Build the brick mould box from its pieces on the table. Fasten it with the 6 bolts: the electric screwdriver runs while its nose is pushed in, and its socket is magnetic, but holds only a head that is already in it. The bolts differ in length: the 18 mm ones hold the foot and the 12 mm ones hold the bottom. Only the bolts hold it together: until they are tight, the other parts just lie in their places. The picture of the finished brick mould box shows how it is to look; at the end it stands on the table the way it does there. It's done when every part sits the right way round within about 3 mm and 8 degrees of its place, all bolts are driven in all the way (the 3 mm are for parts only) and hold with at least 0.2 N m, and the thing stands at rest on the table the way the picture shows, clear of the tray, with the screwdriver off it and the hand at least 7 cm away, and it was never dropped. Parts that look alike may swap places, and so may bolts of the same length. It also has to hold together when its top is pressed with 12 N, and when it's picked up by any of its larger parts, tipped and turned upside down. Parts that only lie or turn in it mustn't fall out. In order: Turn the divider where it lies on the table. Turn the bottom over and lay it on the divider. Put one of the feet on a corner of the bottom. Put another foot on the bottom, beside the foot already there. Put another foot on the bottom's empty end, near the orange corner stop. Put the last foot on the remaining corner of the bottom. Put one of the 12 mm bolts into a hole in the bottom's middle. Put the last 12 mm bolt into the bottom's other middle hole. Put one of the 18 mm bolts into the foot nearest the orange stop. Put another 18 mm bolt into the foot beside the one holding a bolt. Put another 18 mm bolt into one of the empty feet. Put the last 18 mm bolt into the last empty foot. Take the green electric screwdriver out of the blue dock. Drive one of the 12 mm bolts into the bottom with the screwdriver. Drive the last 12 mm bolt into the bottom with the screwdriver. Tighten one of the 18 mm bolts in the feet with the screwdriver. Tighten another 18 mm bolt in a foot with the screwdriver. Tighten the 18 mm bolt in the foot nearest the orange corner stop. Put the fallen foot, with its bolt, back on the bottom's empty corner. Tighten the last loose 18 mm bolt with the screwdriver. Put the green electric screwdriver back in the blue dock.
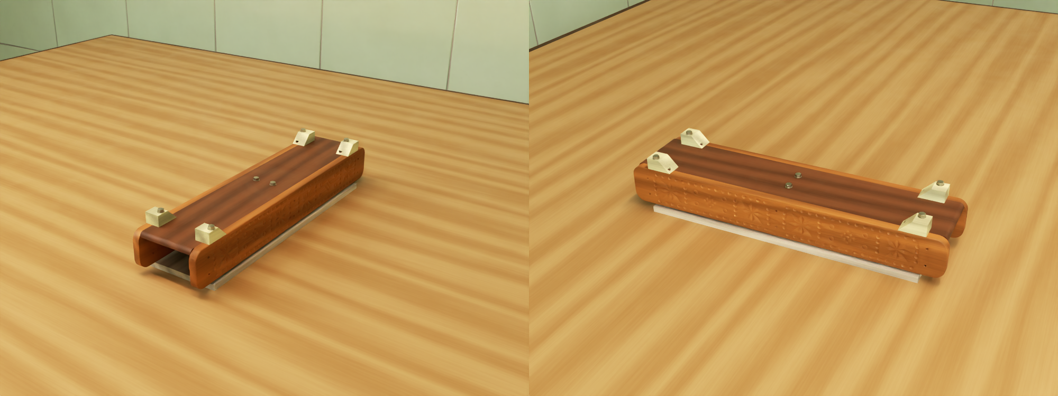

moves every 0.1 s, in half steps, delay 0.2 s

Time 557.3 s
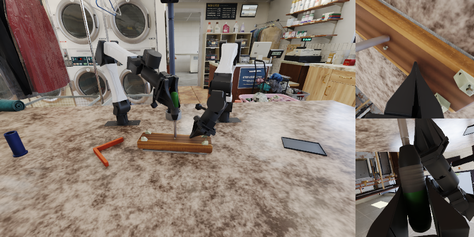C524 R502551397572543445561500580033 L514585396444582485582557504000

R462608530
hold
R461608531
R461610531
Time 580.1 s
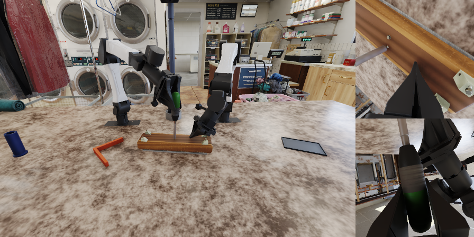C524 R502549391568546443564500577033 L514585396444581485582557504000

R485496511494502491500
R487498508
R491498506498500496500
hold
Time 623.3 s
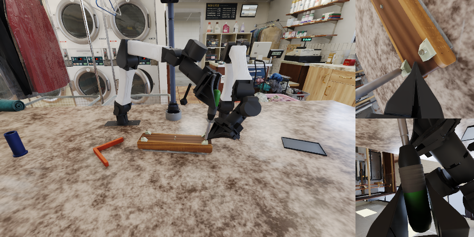C524 R537545385569551449555510583033 L532585393433568470561574529000

R484466491495502482500
R482470490497502481500
R480474491498502482500
R477478491499502480500
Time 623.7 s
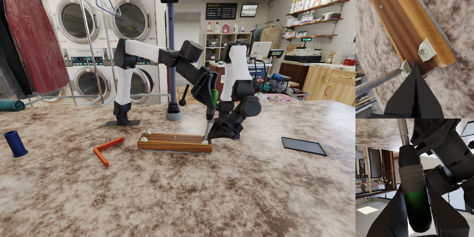C524 R536545385571548449555507583033 L532585393433568470561574529000

R479482492500502483500
R482484495500502486500
R486486495
R490488498500500493500
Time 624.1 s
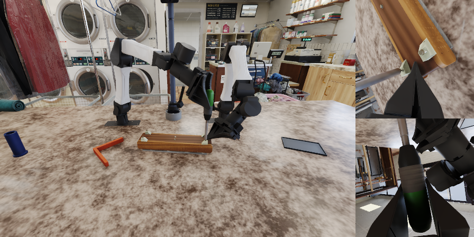C524 R532545384575542449556500583033 L532585393433568470561574529000

hold
hold
hold
hold
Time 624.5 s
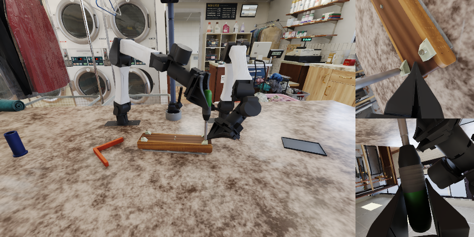C524 R531545384576541450556499583033 L532585393433568470561574529000

hold
hold
hold
hold
hold
hold
hold
hold
hold
hold
hold
hold
hold
hold
hold
hold
hold
R494486501
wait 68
R497474500496502492500
R502446497491500484500
R503428492487500481500
R505424496487500481500
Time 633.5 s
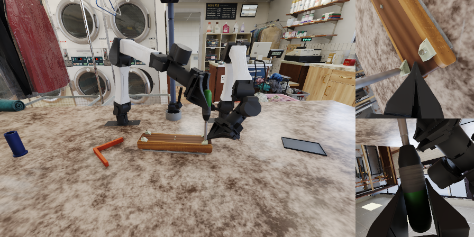C524 R532545384576540450556499583033 L532585393433568470561574529000

R502422497
R500418497485500480500
R501418498
hold
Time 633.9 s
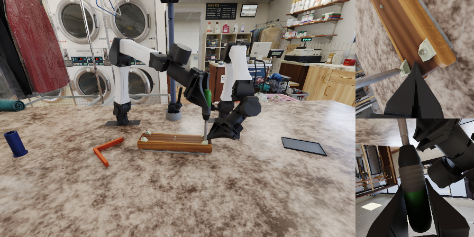C524 R531544384576540449556498583033 L532585393433568470561574529000

R505430496487500481500
R506434495
hold
hold
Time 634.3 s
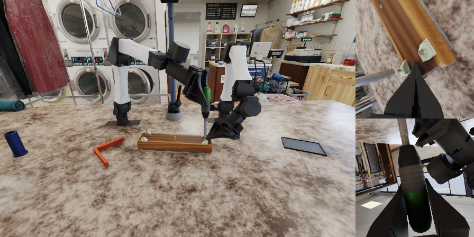C524 R530542385577539449556498583033 L532585393433568470561574529000

hold
hold
hold
hold
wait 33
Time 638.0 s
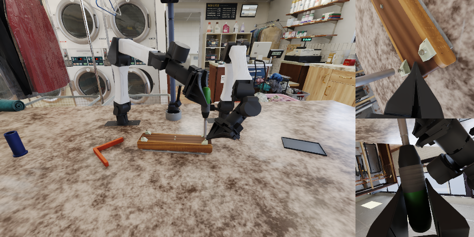C524 R530542385577539449556498583033 L532585393433568470561574529000

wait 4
R503422495 L533572526518496474500
R496402499 L528560519515496479500
R479392510485500482500 L521546515511498484500
R457394526488500486500 L514534512508498489500
R437402541486500488500 L508520506503500495500
R421420550488502489500 L503500500498500499500
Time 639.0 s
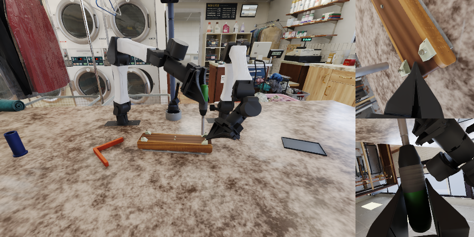C524 R527539386576540449556499583033 L532584393432567470561574529000

R419438546490502490500 L500486497496502499500
R430454537490502493500 L500478497
R448464529 L499468494501496498500
R463466518 L495462487513488495500
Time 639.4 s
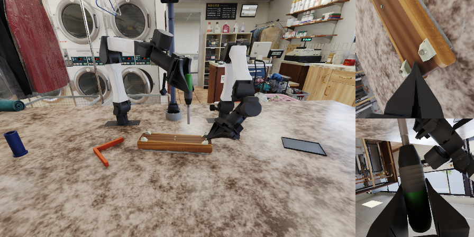C524 R513533396576540449556500583033 L531584393431567471560574529000

R476462510 L491460482530478489514
L485462480543468484508
L485474482550458477500
L487488484553454473506
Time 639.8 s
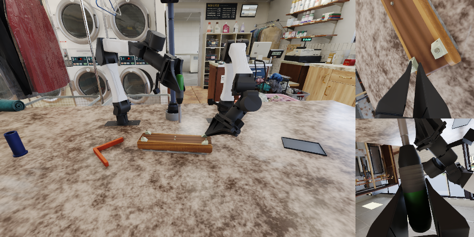C524 R506534401575542449556500583033 L530577391439575475559565548006

L490494486552452471512
L492494487547450467500
L495494489542448464506
L498498489535448464500
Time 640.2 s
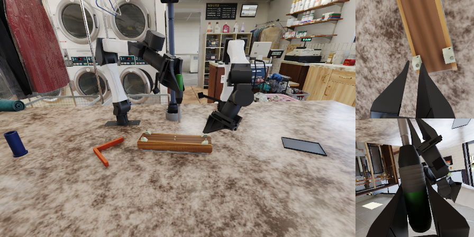C524 R506534401575542449556500583033 L528575388460591487547533582018

L502502490530452465506
L504506491521460466500
L505508493515470471500
L505510496510476478500
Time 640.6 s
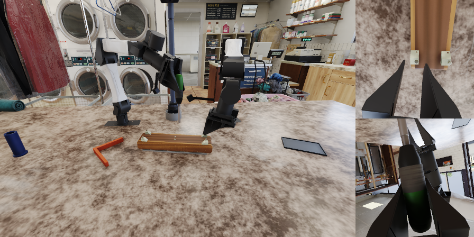C524 R506534401575542449556500583033 L528574387484599496524508597030

L504516498507482483500
L500522500505488486500
L497524498504492491505
L497520500
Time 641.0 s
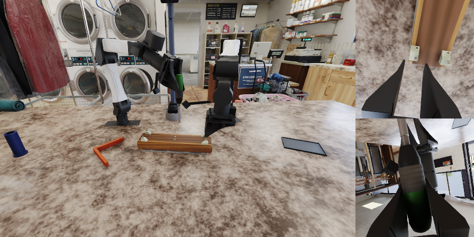C524 R506534401575542449556500583033 L529576386495600500513501599030

L500516500502498497497
L500514500
hold
hold
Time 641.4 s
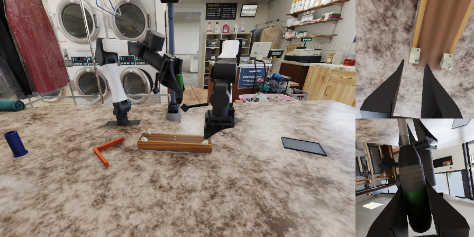C524 R506534401575542449556500583033 L529578386497600500510500599032

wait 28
L499520502
L500528503
L500534503
L502534501
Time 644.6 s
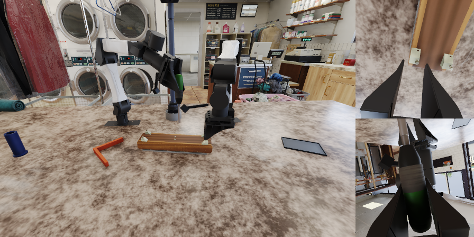C524 R506534401575542449556500583033 L529579386497600500510500599032

L502532501
L502528501501500496496
L502524501
L500520500
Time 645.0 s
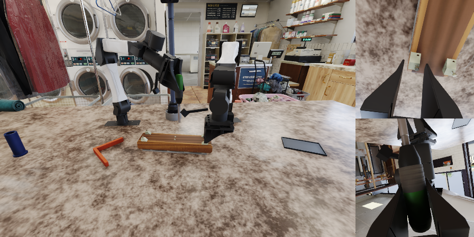C524 R506534401575542449556500583033 L529583386498600500510500599031

L499518502
L499514502501498498500
hold
L500512503501500498472
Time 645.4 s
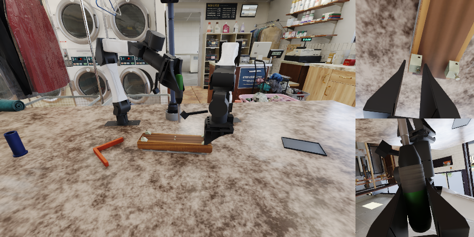C524 R506534401575542449556500583033 L529585386498600500510500599028

hold
hold
hold
hold
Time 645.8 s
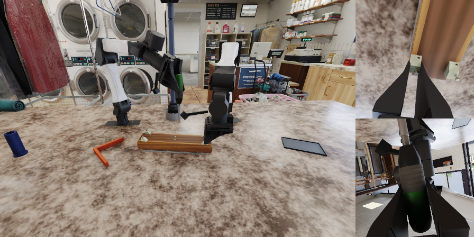C524 R506534401575542449556500583033 L529585386498600500510500599015

hold
hold
L500504500498496499500
L501498498497494500500
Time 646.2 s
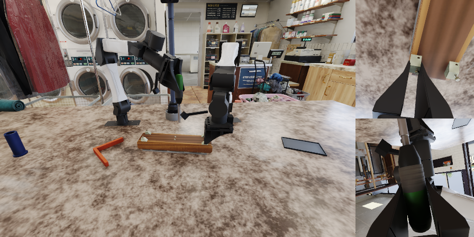C524 R506534401575543449556500583033 L529585386498600500510500599015

L502504497498498499500
L503512495500508497500
L503512495500506497500
L503508500500500497500
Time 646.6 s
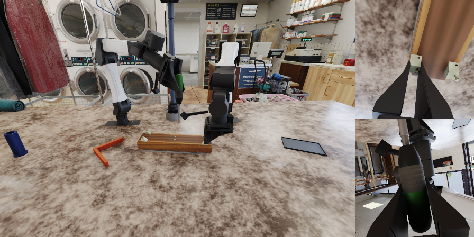C524 R506534401575543449556500583033 L530585386499600500510501600015

L501500498498496499500
L501490496497496500515
L498488496
hold
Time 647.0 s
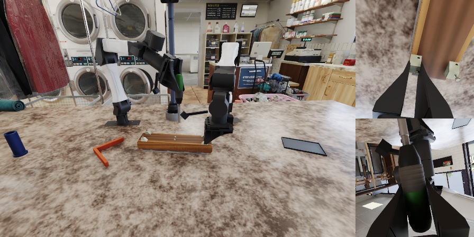C524 R506534400575543449556500583033 L529585386498600500510501599015

hold
L500488493
hold
L499486494
L499482494
L498474496
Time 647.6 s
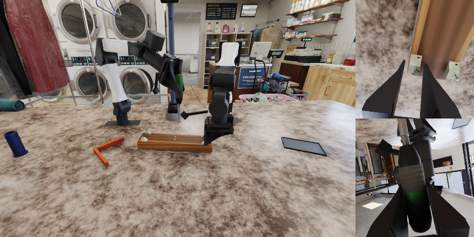C524 R506534401575543449556500583033 L529585386498600500510501600030

L503466495
L505460493
L502460494494500501500
L502464494
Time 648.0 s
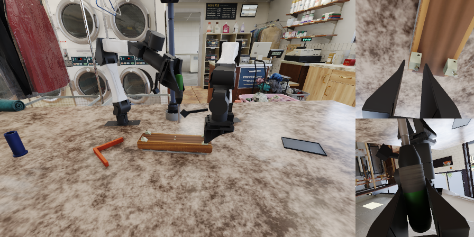C524 R506534401575543449556500583033 L530582386498600500510500600030

L502472497
hold
hold
hold
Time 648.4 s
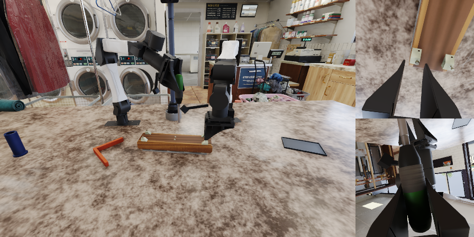C524 R506534401575543449556500583033 L530578386498600499510501600030

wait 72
L502480497
L502474497494502501500
L500468500489512509500
L500468503481526516493
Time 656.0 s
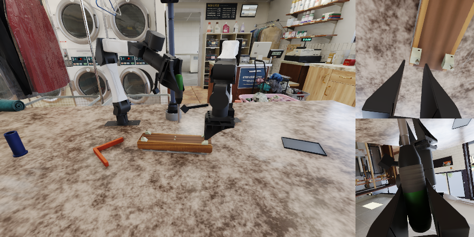C524 R506534400575543449556500583033 L530578386498600499509501600030

L503476507471540524500
L505488511463550528488
L504496515459556530500
R505452493489500488500 L502498514458556529494
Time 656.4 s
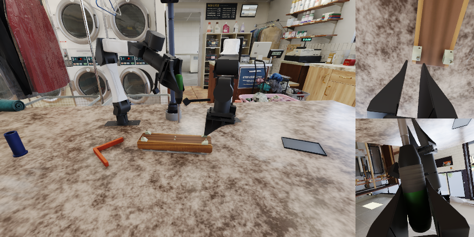C524 R506534400575543449556500583033 L529574386489599490523512597023

R522450493488498489500 L504498512458556529500
R545448492488496489500 L505496513457558531497
R576448485487494491500 L507494515457558531500
R599454484487490494500 L506496516456558528495
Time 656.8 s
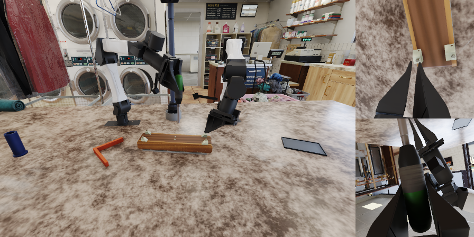C524 R506535401575544450555500583033 L530574388464590474550542576010

R614464487488490496500 L504502515460554526500
R618472492488490499500 L504510515466548525500
R610476496490490498500 L505520511471540524500
R593478499489492495500 L506532509476530520500
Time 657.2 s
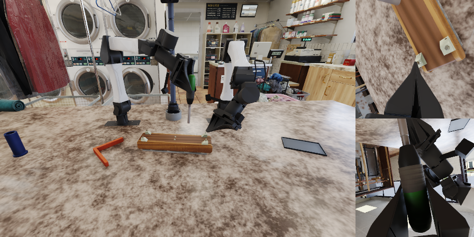C524 R523535400575546453551504586033 L531574391436571471562570535000

R576474497489494492500 L504538508485520514500
R565468494488496489500 L503536507493510507500
R551464494488498486500 L500526503
R536466494 L500514503499502502500
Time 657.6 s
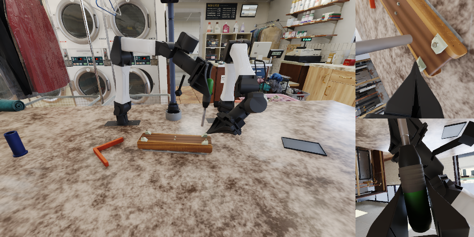C524 R536538401575550457546507588033 L532578392425560474559580515000

R526472494489498488500
R521480495491498489500 L500506503500502503500
R516480494492500490500
R516476494
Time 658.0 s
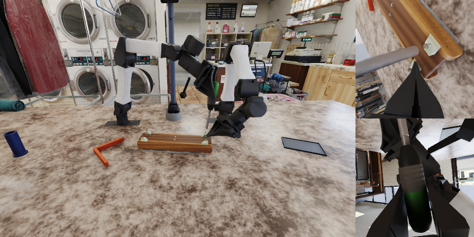C524 R540541401575550457545509589033 L532580393424560474559580512000

hold
hold
hold
hold
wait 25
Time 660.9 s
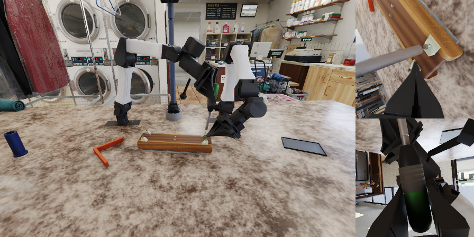C524 R540542401575551457545509589033 L532581393424559474558580513000

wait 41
R519466494492500487500 L500508503
R522462496 L499516504502500501500
R523462494493500485500 L498524503504500501500
R518472488494502488500 L498524503
R511476484495502489500 L499526504504498498500
R512472486 L503532507506498492500
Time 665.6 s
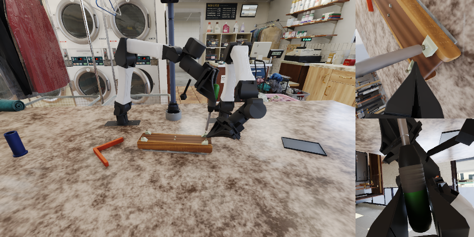C524 R541544401574552458545509589033 L531583393424560475558580513000

R511468488494502488500 L510542510508496486500
R510468485 L518556513510494478500
R510470485 L526568516512494472500
R510472485 L532578520515494469500
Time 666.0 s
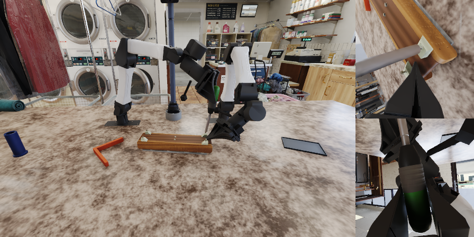C524 R541545401574553458545509589033 L531584393424560475559580513000

R510474485495502489500 L536582522516492467500
R509478487 L536582522
R507478493496502492500
R504474498
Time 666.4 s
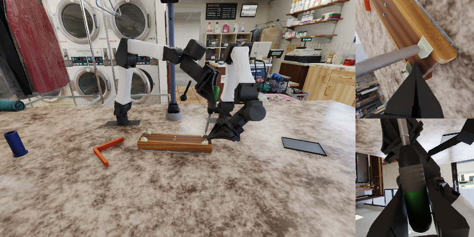C524 R540545400573553457545509589033 L532584393425561474559579514000

R500470497497502491500
R496470495
R495470497
hold
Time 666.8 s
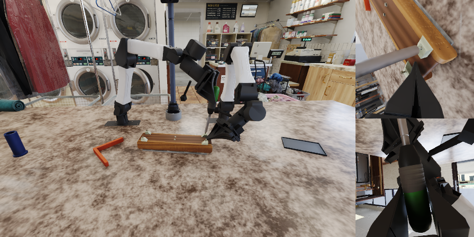C524 R540545400574553457545509589033 L532584393425561475559579514000

R496470495
R496468495
hold
hold
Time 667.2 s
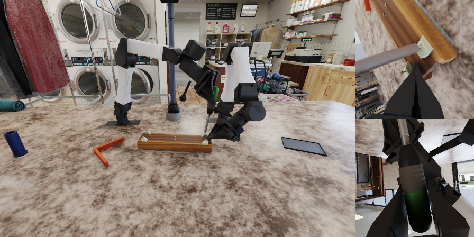C524 R540545400573553457545509589033 L532584393425561475559579514000

hold
hold
hold
hold
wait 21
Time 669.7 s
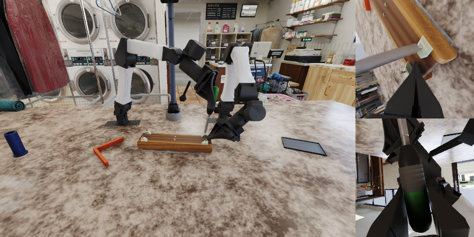C524 R540545400573553457545509589033 L532584393425561474559579514000

hold
hold
hold
hold
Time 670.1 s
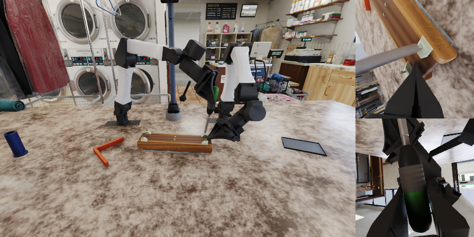C524 R540545400573553457545509589033 L532584393425561474559579514000

hold
hold
hold
hold
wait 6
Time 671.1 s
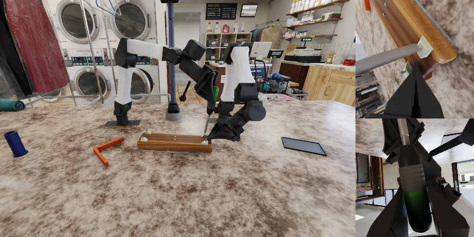C524 R540545400573553457545509589033 L532584393425561474559579514000

hold
hold
hold
hold
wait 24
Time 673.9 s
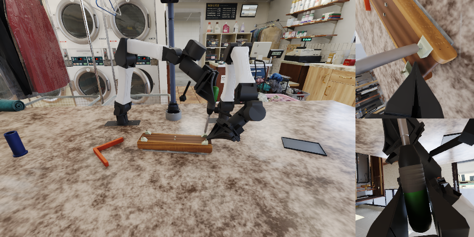C524 R540545400573553457545509589033 L532584393425561474559579514000

hold
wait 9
R496466495
R495464494495502487500
R490464493495504482500
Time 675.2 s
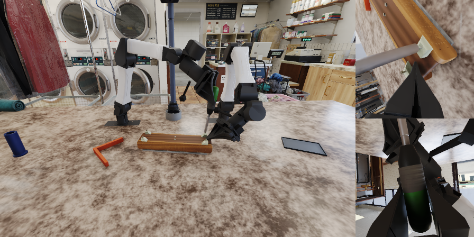C524 R539545400573553457545509589033 L532584393425561474559579514000

R487466491497504481500
R484470489498502479500
R481474489499502480500
R477476491499502480500
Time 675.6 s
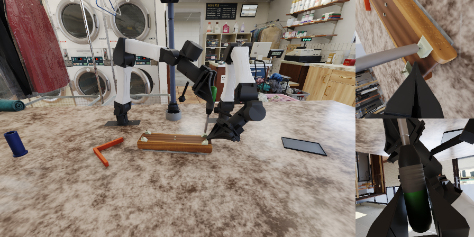C524 R538545400576548457547505588033 L532584393425561474559579514000

R477480491500502483500
R479484492499502484500
R482486495499502487500
R485486494
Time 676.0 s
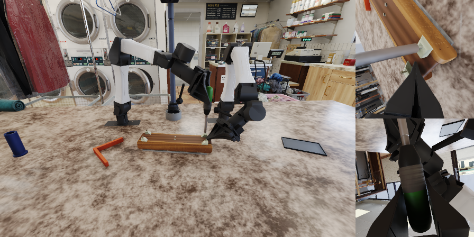C524 R535545399580543458547500588033 L532584393425561474559579514000

R488486496
hold
hold
R492486497
hold
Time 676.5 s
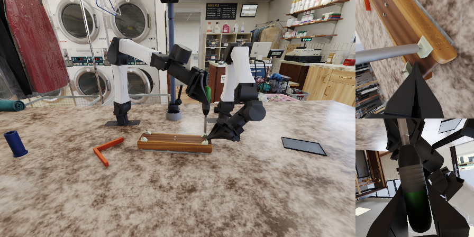C524 R534545399581541458547498588033 L532584393425561474559579514000

hold
hold
hold
hold
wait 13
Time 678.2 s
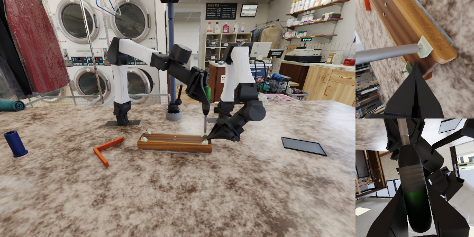C524 R534545399581541458547498588033 L532584393425561474559579514000

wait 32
R492486497
R491510499502502504500
R489546502509502516500
R478582507513502526500
R464618514520502538500
